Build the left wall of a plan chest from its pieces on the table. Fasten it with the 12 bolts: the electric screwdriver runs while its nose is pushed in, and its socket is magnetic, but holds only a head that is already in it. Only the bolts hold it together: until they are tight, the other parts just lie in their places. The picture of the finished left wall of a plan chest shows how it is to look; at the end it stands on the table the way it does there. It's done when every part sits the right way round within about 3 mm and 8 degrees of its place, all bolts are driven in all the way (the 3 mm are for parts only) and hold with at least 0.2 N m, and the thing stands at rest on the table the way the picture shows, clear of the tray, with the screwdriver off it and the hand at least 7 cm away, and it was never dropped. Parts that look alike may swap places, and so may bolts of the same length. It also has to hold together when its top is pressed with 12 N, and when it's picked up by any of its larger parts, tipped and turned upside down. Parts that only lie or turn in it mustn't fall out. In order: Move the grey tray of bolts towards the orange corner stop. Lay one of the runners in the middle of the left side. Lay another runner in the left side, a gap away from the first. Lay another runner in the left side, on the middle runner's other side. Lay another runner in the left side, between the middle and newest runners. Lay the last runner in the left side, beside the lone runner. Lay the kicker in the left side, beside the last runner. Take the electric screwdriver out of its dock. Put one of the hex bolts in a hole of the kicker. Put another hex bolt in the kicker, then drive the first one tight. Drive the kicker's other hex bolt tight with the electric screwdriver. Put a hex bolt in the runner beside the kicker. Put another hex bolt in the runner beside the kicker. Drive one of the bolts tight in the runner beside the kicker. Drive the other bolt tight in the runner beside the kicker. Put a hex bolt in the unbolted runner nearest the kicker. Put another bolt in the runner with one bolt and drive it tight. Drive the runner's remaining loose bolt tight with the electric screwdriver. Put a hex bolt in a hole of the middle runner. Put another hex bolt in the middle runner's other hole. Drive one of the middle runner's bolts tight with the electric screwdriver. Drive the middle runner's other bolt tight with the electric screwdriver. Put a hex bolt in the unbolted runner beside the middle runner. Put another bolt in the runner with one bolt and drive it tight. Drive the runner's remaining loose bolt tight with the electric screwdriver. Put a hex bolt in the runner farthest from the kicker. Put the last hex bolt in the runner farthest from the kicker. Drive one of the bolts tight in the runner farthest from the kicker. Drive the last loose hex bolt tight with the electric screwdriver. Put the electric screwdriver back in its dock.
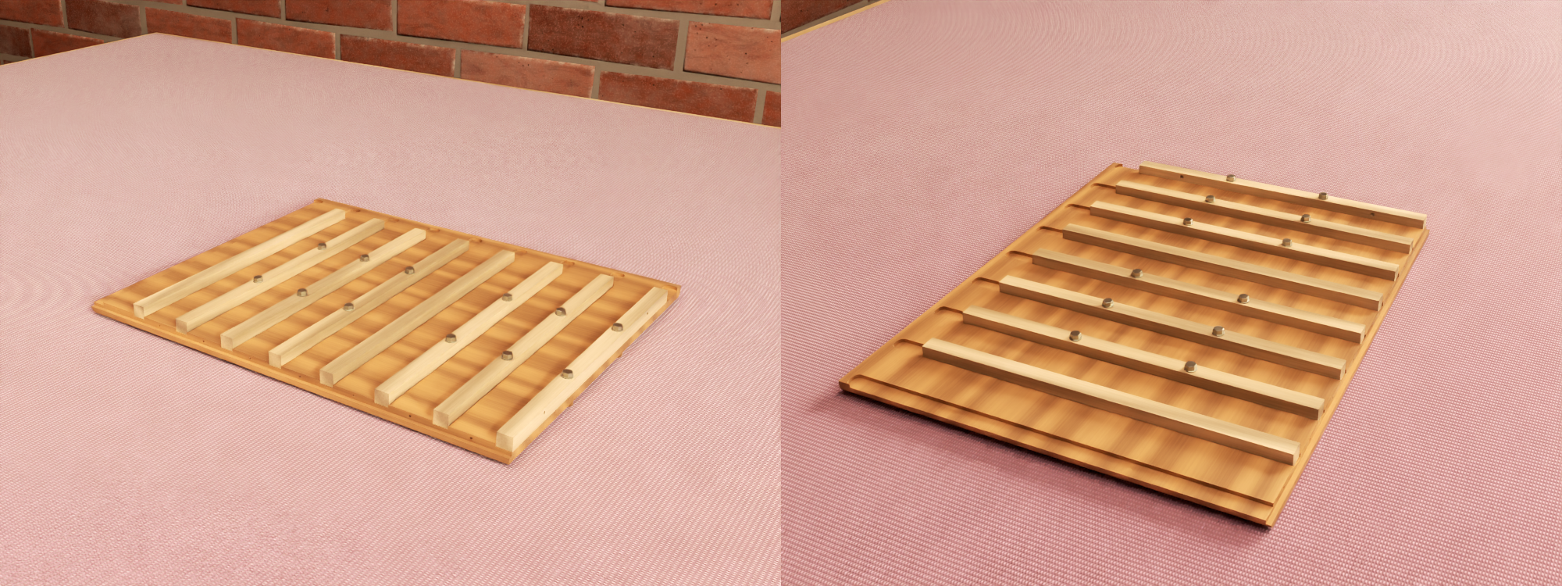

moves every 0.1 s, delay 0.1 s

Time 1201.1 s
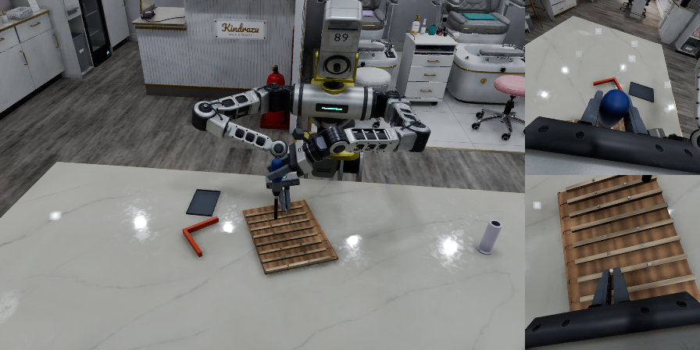C534 R522723525513584448403499474006e449655573 L505664496415553500500500600034e618648524

hold
hold
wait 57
R501502500
R502503500
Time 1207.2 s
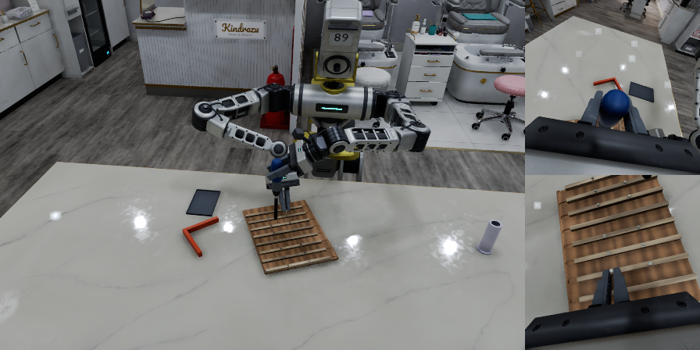C534 R522724525513584448403499475006e449656573 L505664496415553500500500600034e618648524

R501503500
R500503500
R500502501
R501501501
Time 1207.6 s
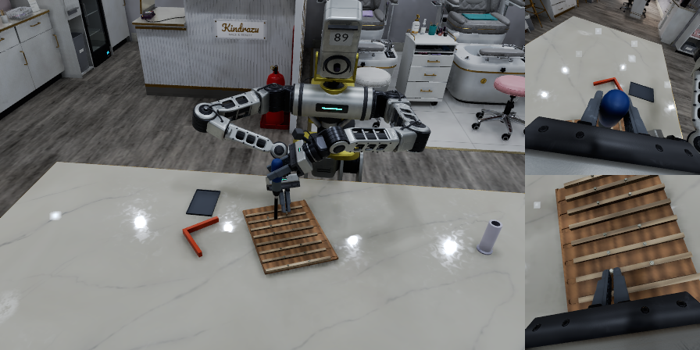C534 R522725525513584448403499475006e450656572 L505664496415553500500500600034e618648524

R501501501
hold
R500501500
R500501500
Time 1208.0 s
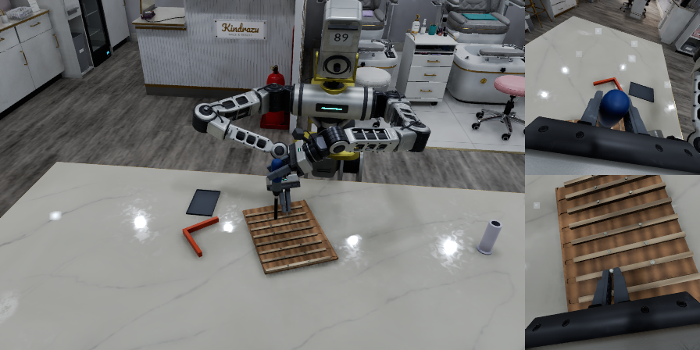C534 R523726525513584448403499475006e450657572 L505664496415553500500500600034e618648524

hold
hold
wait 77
R500502500501500498500
R500503500501500496500
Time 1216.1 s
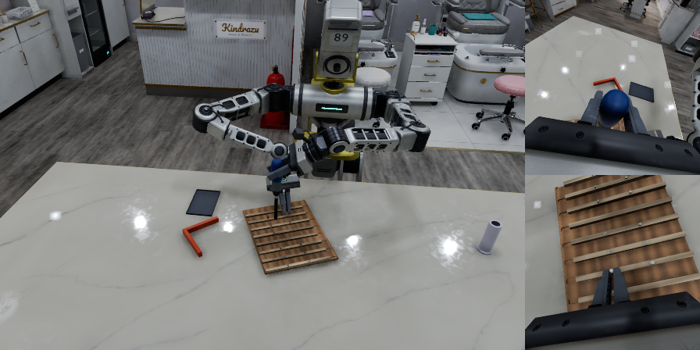C534 R523726525514584448403500475006e449657573 L505664496415553500500500600034e618648524

hold
R500501500500500499514
R500500500500500500508
hold
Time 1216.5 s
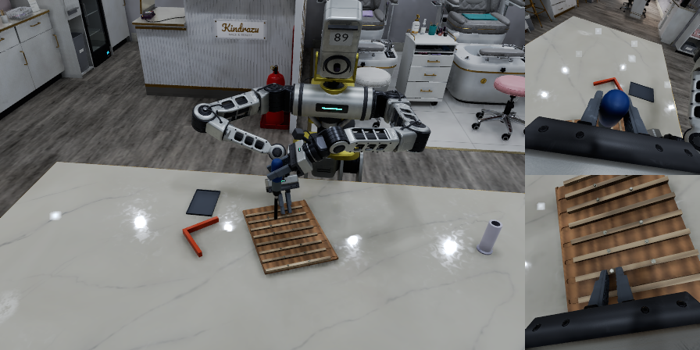C534 R523727525516584449403503475014e449657574 L505664496415553500500500600034e618648524

hold
hold
hold
hold
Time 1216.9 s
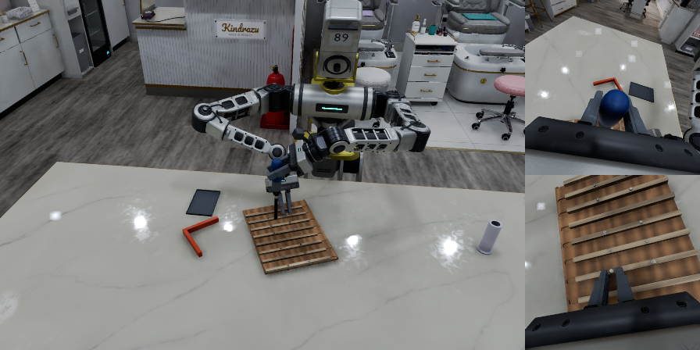C534 R523727525516584449403503475014e449657574 L505664496415553500500500600034e618648524

R500498500 L499500503
R499496501 L498502508500501500500
R499492501 L496507515500502500500
R499489500499499500500 L495511521500503500500
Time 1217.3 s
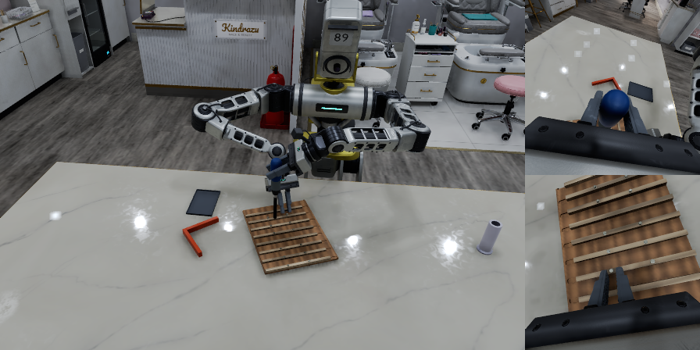C534 R522725525516584448403503475014e448656575 L504666500415553502502500600034e618648524

R496488497496498499500 L493514527500504500500
R493489493493496499500 L491515532500504500500
R491494491492495499500 L490517532500504500500
R491501491491495498500 L492518528500504500500
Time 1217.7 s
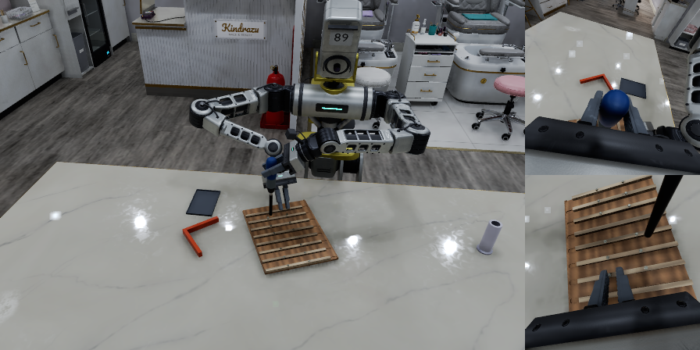C534 R520720522520579442405501469014e445656580 L500672513415553506507500600034e618650524

R491508492491496498500 L495517521500503500500
R492511494493497499500 L497514515500502500500
R495512498496498500500 L499511508
R498510500 L500508502
